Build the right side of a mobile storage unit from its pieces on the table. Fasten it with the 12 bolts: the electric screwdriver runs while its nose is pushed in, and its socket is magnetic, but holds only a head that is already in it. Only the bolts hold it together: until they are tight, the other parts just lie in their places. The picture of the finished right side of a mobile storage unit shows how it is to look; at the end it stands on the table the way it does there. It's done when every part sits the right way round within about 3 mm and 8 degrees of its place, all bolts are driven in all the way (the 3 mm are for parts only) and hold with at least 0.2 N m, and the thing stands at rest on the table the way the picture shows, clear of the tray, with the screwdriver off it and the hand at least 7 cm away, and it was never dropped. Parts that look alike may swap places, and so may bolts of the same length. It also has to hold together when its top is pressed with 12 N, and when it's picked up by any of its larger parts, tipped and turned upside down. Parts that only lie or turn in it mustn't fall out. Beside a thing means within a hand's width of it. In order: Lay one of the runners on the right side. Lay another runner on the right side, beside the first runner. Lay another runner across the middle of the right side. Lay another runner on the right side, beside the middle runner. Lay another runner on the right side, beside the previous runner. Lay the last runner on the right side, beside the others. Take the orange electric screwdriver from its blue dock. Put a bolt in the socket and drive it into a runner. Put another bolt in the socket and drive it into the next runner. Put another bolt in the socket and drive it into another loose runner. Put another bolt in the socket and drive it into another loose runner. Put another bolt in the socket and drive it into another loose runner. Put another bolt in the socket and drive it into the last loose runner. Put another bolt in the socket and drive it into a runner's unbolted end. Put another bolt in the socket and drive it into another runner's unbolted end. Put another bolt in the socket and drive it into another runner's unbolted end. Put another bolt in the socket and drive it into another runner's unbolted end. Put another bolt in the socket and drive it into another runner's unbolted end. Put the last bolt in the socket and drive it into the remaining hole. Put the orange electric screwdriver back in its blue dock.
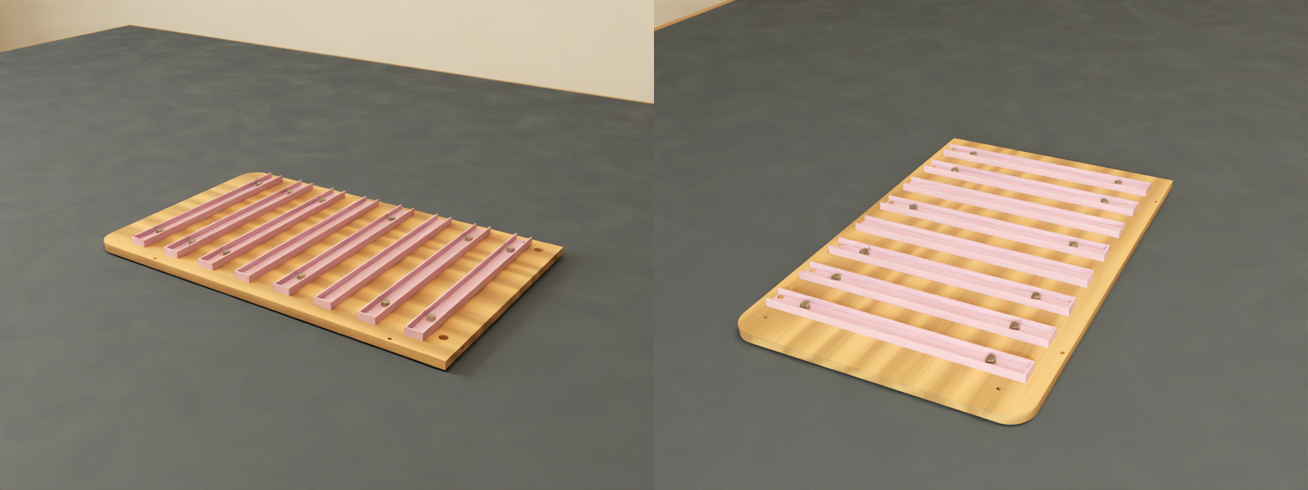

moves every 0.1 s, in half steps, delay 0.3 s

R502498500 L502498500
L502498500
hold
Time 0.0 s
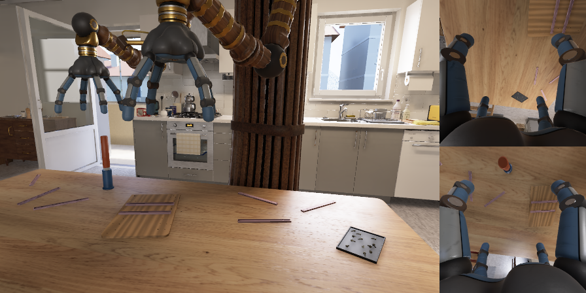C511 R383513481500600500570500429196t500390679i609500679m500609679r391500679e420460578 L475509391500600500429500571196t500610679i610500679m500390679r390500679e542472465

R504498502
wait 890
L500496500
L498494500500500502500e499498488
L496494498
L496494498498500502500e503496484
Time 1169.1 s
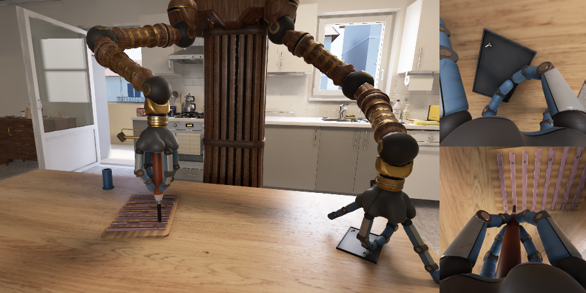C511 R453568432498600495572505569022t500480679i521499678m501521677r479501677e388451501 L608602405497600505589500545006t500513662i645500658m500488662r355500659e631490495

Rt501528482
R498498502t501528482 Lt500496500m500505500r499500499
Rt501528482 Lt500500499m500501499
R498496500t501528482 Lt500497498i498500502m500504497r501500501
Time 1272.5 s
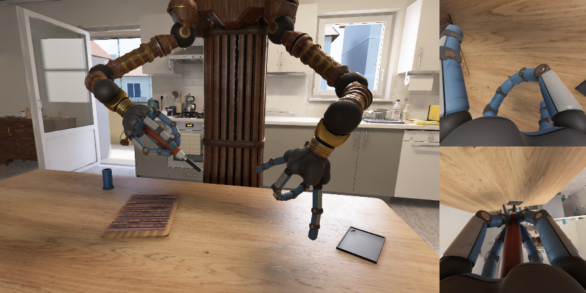C511 R462542445577561481562437547021t500480679i521496678m504521677r481503677e362479551 L541573423459585533577513562000t500507663i626500672m501492663r374500672e621492489

L431486528524476506500m499503498e468514495
L431488530524476506500
L433488528524474506500
L433486528524474506500
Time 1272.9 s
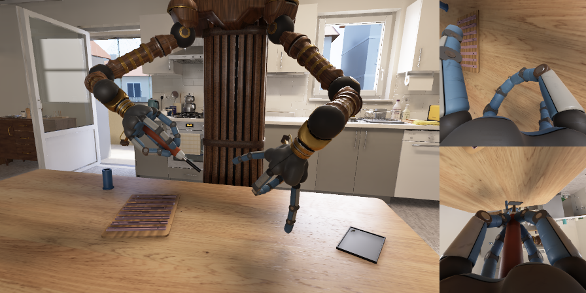C511 R461542445577561481562438547021t500480679i521496678m504521677r481503677e362479551 L525571428449576540563503577000t500507663i626500672m501492663r374500672e615496489

L433486526522476506500e474520504
Rr537498473 L435490526522478506500
L442492523518482506500
L444492519512486503500
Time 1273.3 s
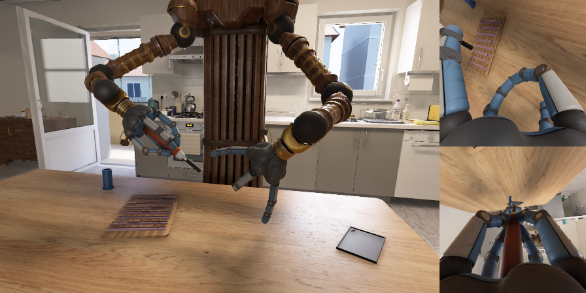C511 R461542445577561481562438547021t500480679i521496678m504521677r481503677e362479551 L509568434438567542548490587000t500507663i626500672m500492663r374500672e609501491

L448494516506492503500
L455496512502498502500e477500488
L465498511
L477498508
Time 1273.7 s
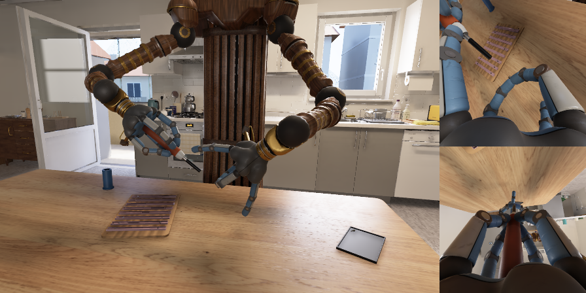C511 R461542445577561481562438547021t500480679i521496678m504521677r481503677e362479551 L497566437433562542540483590000t500507663i626500672m500492663r374500672e604505493

L490498505
hold
hold
Rt501528482 L502498502
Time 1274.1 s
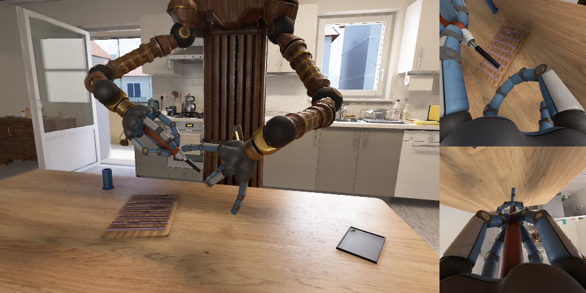C511 R461542445577561481562437547021t500480679i521496678m504521677r481503677e362479551 L492566438433562542541483590000t500507663i626500672m500492663r374500672e602505491

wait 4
Rt501528482
Rt501528482
Rt501528482
Rt501528482i458503468 Lm500503498
Rt501528482
Rt501528482r537497473
Rt501528482
Rt501528482
Rt501528482m497460470
Rt501528482
Rt501528482
Rt501528482
Rt501528482
Rt501528482
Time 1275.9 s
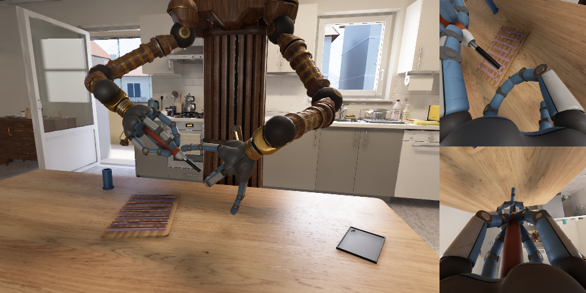C511 R461542445577561481562438547021t500480679i521497678m503521677r481503677e362479551 L492566438433562542541483590000t500507663i626500672m500492663r374500672e602505491

Rt501528482
Rt501528482
Rt501528482
Rt501528482
Rt501528482
Rt501528482
Rt501528482
Rt501528482
Rt501528482
Rt501528482
Rt501528482
Rt501528482
Rt501528482
Rt501528482
Rt501528482
Rt501528482
Rt501528482
Rt501528482
Rt501528482
Rt501528482
Rt501528482
Rt501528482
Rt501528482
Rt501528482
Rt501528482
Rt501528482
Rt501528482
Rt501528482
Rt501528482
Rt501528482
Rt501528482
Rt501528482 L500496504i501500499m500502498r499500499
Rt501528482 L496492504500498500500t500498499i504500498m500501499r496500498
Rt501528482 L488488505t500499499i506500496r494500496
Rt501528482 L481484506i507500496r493500496
Rt501528482 L483484507498498500500i506500496r494500496
Rt501528482 L488486505i506500496m500500499r495500496
Rt501528482 L494488503i504500497r496500497
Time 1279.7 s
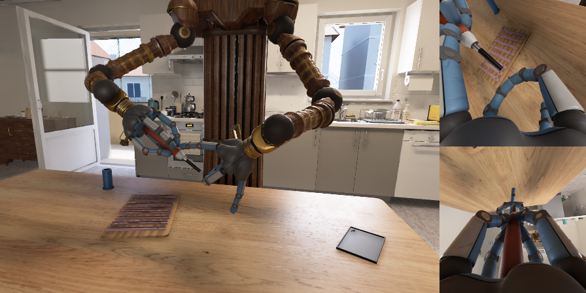C511 R461542445577561481562438547021t500480679i521497678m503521677r481503677e362479551 L490565439433562541540483590000t500507663i630500669m501492663r369500669e601505491

Rt501528482 L496492504500500502500i504500497r496500497
Rt501528482 L498494504m500501500r496500497
Rt501528482 L496494504i503500498
Rt501528482 Li502500498
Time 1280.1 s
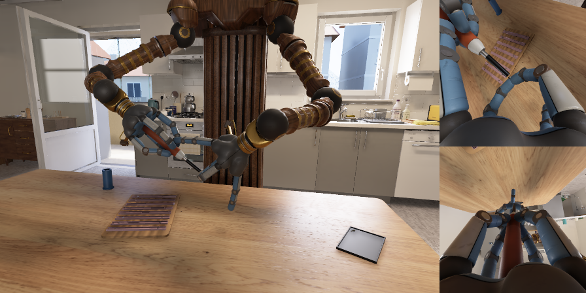C511 R461542445577561481562437547021t500480679i521497678m503521677r481503677e362479551 L487562439433562540539484591000t500507662i637500665m500492662r363500665e601505491

Rt501528482 L498496502r499500499
Rt501528482 L498494502i501500499
Rt501528482 Lr499500499
Rt501528482
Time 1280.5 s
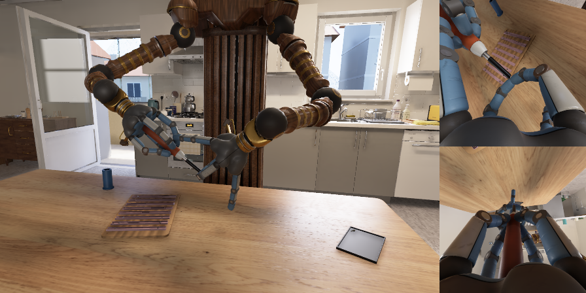C511 R461542445576561480562438547021t500480679i521497678m503521677r481503677e362479551 L486562440433562540539484591000t500507662i640500663m500492662r360500663e601505491

Rt501528482m497460470 L500496504
Rt501528482
Rt501528482 L498496502
Rt501528482
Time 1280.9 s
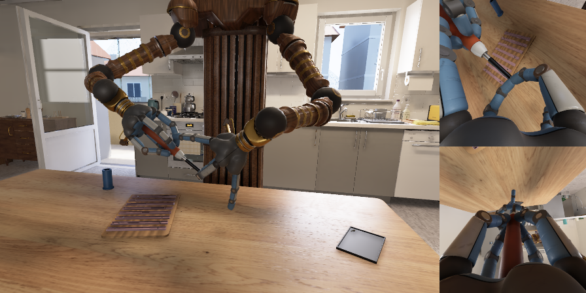C511 R461541445576561480562438547021t500480679i521497678m503521677r481503677e362479551 L486561440433562540539484591000t500507662i641500662m500492662r359500662e601505491

Rt501528482
Rt501528482 L504500504
Rt501528482 L508504503
Rt501528482 L512506501
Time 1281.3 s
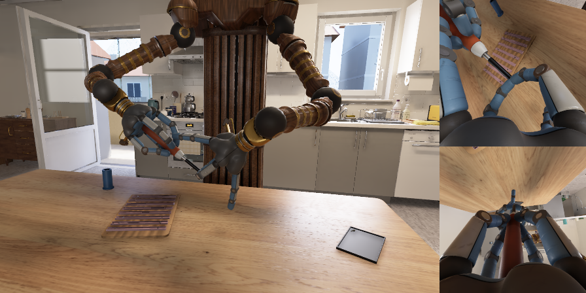C511 R461541445576561480562438547021t500480679i521497678m503521677r481503677e362479551 L486561440433562540539484591000t500507662i641500662m500492662r359500662e601505491

Rt501528482 L514506499e501492494
Rt501528482 L514506499
Rt501528482 L512508499
Rt501528482r537498473 L510506501
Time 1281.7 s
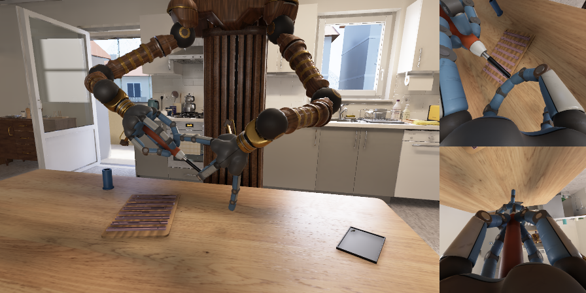C511 R461542445577561481562438547021t500480679i521497678m503521677r481503677e362479551 L488562440432562540539484591000t500507662i641500662m500492663r359500662e602505492

Rt501528482 L506502501
Rt501528482 L502500502
Rt501528482
Rt501528482
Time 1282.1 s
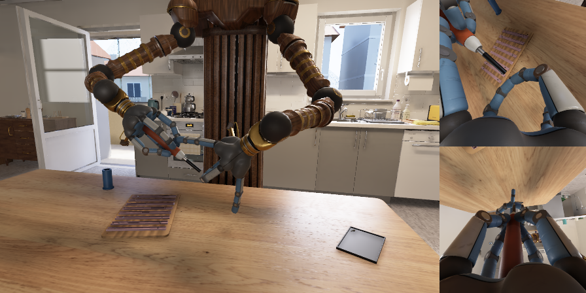C511 R461542445577561481562437547021t500480679i521497678m503521677r481503677e362479551 L489564439432562540539484591000t500507662i641500662m500492663r359500662e602505492

Rt501528482
Rt501528482
Rt501528482
Rt501528482
Rt501528482
Rt501528482
Rt501528482
Rt501528482
Rt501528482
Rt501528482
Rt501528482
Rt501528482
Rt501528482
Rt501528482
Rt501528482
Rt501528482 L508502501
Rt501528482 L514506501
Rt501528482 L516508499
Rt501528482 L512506499
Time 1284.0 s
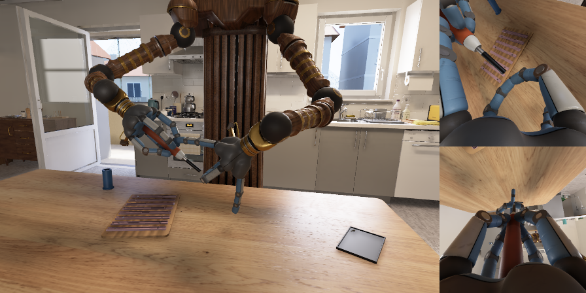C511 R461542445577561481562438547021t500480679i521497678m503521677r481503677e362479551 L489564439432562540539484591000t500507662i641500662m500492663r359500662e602505492

Rt501528482 L508502499
Rt501528482
Rt501528482 L502498502
Rt501528482
